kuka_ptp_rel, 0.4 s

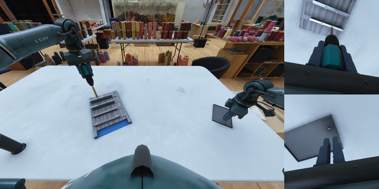R joints 62 79 -71 98 -96 82 147, 411 -454 43, 1 0 -100, -78 63 -1, 7. L joints 104 40 -95 67 -82 98 -120, 569 298 216, 0 1 -100, -54 84 0, 34. Torso joints 306. Base. Head 0 42. Camera 113 0 481, 74 0 -67, 0 -100 0

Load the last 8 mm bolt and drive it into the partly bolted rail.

R: PTP_REL {A1 -1.80, A2 -1.39, A3 -0.88, A4 -1.52, A5 -1.07, A6 -2.50, A7 1.76}
R: GRIP(8.7)
L: PTP_REL {A1 -0.27, A2 0.12, A3 -0.06, A4 0.14, A5 -0.11, A6 -0.30, A7 -0.01}
L: GRIP(0.3)
